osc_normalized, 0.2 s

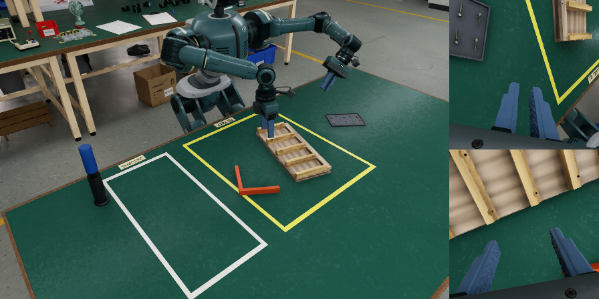R 525 -172 867, 13 2 -99, 90 -43 11, 62. L 453 241 880, -1 -65 -76, -54 -64 55, 14. Base. Camera 1223 -915 1535, -63 49 -60, 62 78 -1

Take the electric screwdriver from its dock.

[-0.171, -0.254, 0.080, 0.026, -0.078, -0.098, -0.12, 0.213, 0.093, -0.146, 0.449, -0.006, 0.000, 0.75, 0.000, 0.000, 0.000]
